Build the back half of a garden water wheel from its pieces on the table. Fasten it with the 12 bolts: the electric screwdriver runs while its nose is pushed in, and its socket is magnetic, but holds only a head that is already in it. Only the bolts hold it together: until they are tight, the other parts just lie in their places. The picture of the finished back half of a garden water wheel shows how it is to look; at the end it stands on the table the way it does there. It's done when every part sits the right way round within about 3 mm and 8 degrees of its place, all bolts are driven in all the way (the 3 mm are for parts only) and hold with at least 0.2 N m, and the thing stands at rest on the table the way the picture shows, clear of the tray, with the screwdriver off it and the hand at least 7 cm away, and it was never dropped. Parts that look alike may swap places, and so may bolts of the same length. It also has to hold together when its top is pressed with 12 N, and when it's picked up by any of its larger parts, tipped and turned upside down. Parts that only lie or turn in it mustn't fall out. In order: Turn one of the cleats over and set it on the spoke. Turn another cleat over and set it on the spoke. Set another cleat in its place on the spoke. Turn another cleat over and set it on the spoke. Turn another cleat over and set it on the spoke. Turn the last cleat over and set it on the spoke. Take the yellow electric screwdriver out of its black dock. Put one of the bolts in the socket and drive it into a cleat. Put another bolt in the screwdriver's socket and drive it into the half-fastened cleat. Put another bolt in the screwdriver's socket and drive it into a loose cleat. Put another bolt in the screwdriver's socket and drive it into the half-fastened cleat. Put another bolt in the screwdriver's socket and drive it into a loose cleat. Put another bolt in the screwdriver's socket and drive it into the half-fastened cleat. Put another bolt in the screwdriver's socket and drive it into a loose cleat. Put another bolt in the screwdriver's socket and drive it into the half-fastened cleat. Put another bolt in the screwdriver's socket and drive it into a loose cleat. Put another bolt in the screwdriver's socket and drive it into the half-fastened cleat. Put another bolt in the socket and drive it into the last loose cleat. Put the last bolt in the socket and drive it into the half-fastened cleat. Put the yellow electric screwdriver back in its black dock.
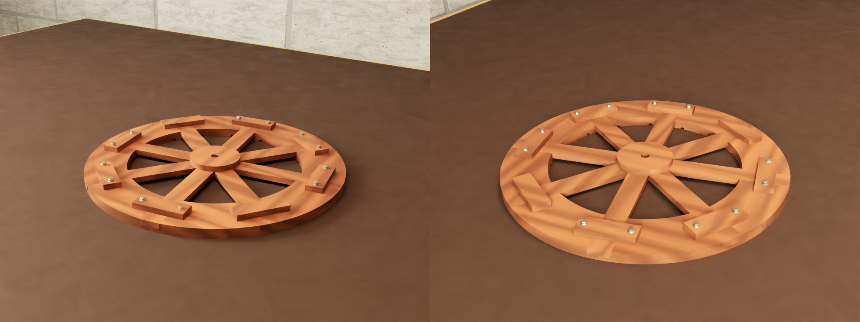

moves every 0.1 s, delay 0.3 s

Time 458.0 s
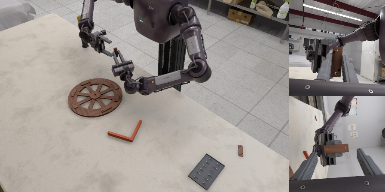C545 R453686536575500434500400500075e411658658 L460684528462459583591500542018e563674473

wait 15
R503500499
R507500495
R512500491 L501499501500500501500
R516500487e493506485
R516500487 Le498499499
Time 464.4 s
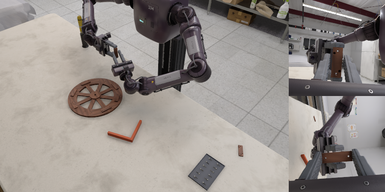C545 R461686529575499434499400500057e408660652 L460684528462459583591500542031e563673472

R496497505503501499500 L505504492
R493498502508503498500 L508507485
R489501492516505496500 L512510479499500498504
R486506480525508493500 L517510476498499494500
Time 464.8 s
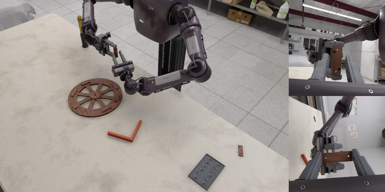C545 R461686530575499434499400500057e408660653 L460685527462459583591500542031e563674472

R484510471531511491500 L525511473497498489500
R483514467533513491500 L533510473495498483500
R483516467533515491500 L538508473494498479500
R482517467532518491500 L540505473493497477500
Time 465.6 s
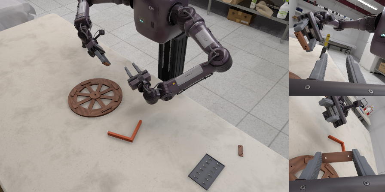C545 R447695509555541427465432435057e403660634 L483693504446487583582471548035e591653477

R481525466525528492500e502497447 L542510471493493477500
R482526467524530493500 L541510472494491478500
R483527468522531493500 L541510472494490478500
R483529469519532494500 L542511471494489478500e511502511
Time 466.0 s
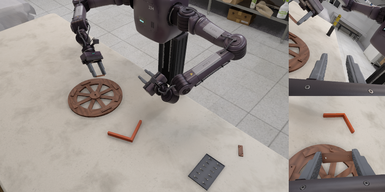C545 R438705495537563432432468434057e402660614 L501697491440514579564450558035e604647485

R482530470517533495500 L543510469494489478500
R480531471515535496500 L544510469495489479500
R481531474513533497500 L543512469495488479500
R486531479511527498500 L542513466494487480500e504491504
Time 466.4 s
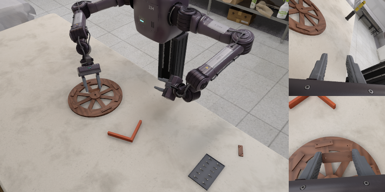C545 R431718480514581443406493467057e409660590 L519702478436540566534438571035e610647492

R491528486507519499500e530502464 L541514466494485481500
R495522493503511500500 L543514467493482482500e507485510
R497514498501505500500e512504489 L542511469492482484500e508483512
R499510502 L542512471493482485500e506481511
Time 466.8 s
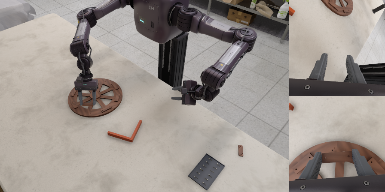C545 R424732468496591458401500510057e422661571 L538708464440563550501438579035e613644495

R499506502 L543513469493481484500e503481509
R500500501 L541513467492481485500
L540515468492481486500
L543514468492480487500
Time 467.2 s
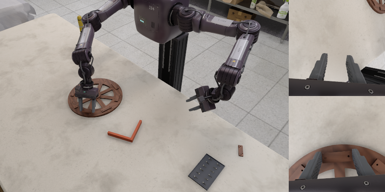C545 R423738467493591460402500517057e425663569 L557714449447581527464450579035e617636501

L544513469491480489500
L544514470490480492500
L542515469489480493500
L542516468489479493500
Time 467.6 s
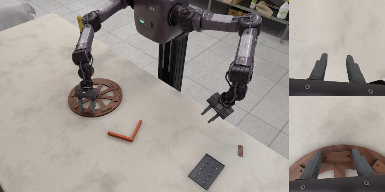C545 R423738467493591460402500517057e425663569 L576720435460592504434469569035e619634505

L541516469489479493500
L541516469489480493500
L536516472490482494500
L528516479492486495500
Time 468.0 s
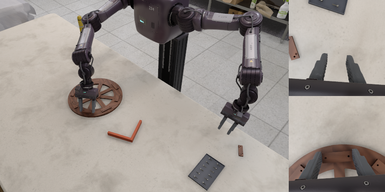C545 R423738467493591460402500517057e425663569 L595727421474594479413486548035e620634507

L519513486494490497500
L508509493497495498500
L502504499
L500501502499500500500
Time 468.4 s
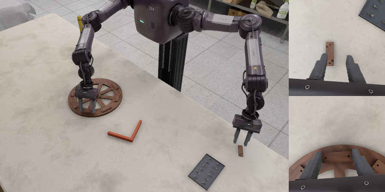C545 R423738467493591460402500517057e425663569 L610734410489592462404499526035e619637505

hold
L499499501
hold
hold
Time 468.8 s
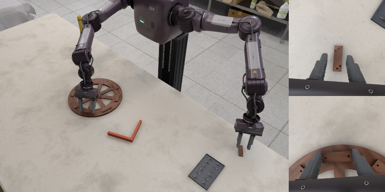C545 R423738467493591460402500517057e425663569 L611736409491591460403500524035e619637504

hold
hold
hold
hold
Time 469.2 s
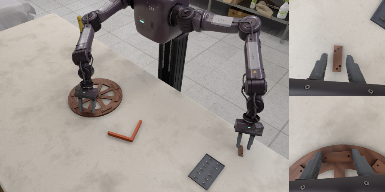C545 R423738467493591460402500517057e425663569 L611736408490591460403500524035e619637504

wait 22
R500500502 L500500501
R499502502 L499504501500499500500
R499503502500500501500 L498508500
R500502502 L498510500
R500501502 L499510500
L500507501
R499500502 L499503501
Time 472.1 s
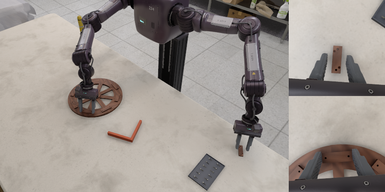C545 R422739467492591460402499517057e425663569 L610740408491591460403500523035e618639502

R499501501 L499500501
L500499501
R500500501
R501500501
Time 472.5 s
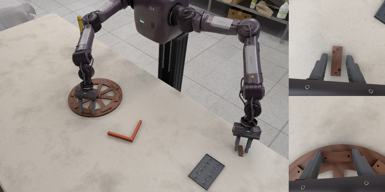C545 R422740467492591460401499517057e425664569 L610742408491591460403500523035e617639501

R501501502
L500499501500499500500
hold
hold
L500498501500500500465
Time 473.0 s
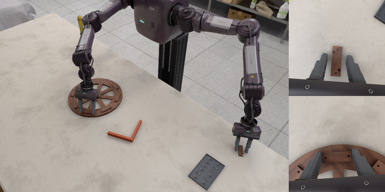C545 R422740467492591460402499517057e425664569 L610742408491591460403500523035e617639501

hold
hold
L500499502
hold
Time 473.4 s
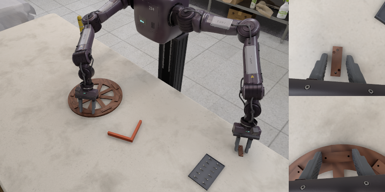C545 R422740467492591460402499517057e425664569 L610742408491591460402500522035e617639501

hold
hold
hold
hold
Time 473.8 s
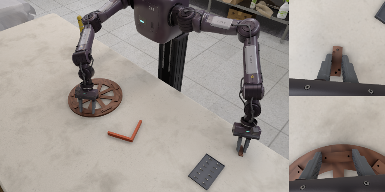C545 R422740467492591460402499517057e425664569 L610742408491591460402500522018e617639501

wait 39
R500501502500500500514
R500501502500500500509
hold
hold
hold
hold
L500498501
R501497501 L500496501
R501492502500499500510 L499492502500501500500
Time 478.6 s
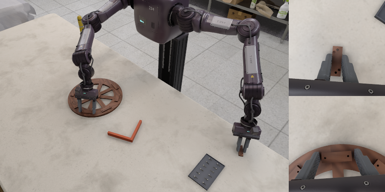C545 R422740467492591460402499517066e425664569 L610742408491591460402500522018e617639501

R501482504499496500500 L495485505500504500500
R503474510497492500500 L489480510500509500500
R507469520494483500500 L477480517501518499500
R512467531491475500500 L466483523503528499500
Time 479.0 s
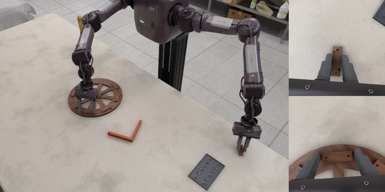C545 R423736468493591459401499515066e423662570 L609739408490591461403500525018e618638503

R515467538488470500500e467495553 L459484527504534500500
R518469541486467501500 L456485530504537500500e498495498
R520470543483466502500 L455488532504538500500
R520472544481466503500 L455490533504539500500
